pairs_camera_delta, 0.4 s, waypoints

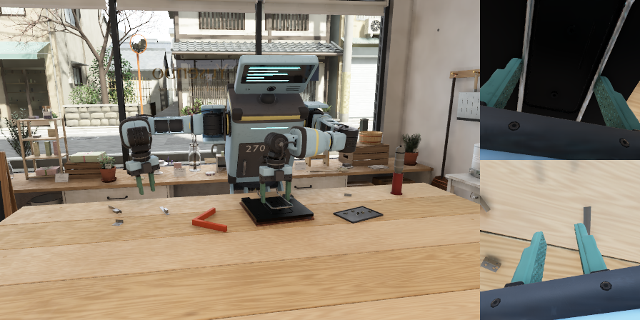R -355 113 1209, 7 96 29, 78 -23 58, 34. L 131 142 1174, 1 98 20, 97 -6 24, 84. Base. Camera 1201, -1 -98 -21

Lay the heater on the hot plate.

R: position x=-107 y=+16 z=+10 rotation rx=+0.7 ry=-9.0 rz=-4.4 grip=+5 | L: position x=+0 y=+0 z=+0 rotation rx=+0.0 ry=+0.0 rz=-0.1 grip=-10
